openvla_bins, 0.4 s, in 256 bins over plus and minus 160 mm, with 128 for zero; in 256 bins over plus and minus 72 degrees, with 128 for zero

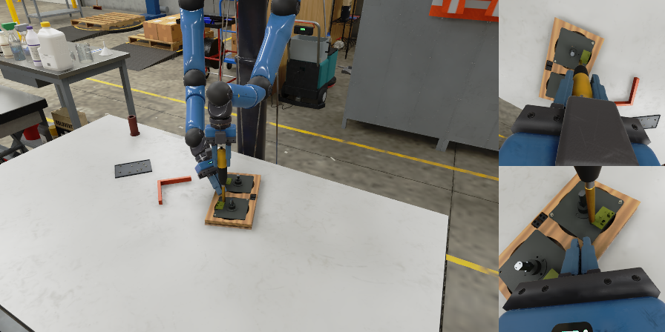R -103 91 1220, 46 88 -13, -79 33 -52, 7. L -89 -13 1083, 0 92 40, -100 2 -3, 31. Base. Camera 791, 1 -83 -55

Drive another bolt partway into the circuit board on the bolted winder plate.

128 128 128 128 128 128 24 129 128 128 128 128 128 0 128 128 128
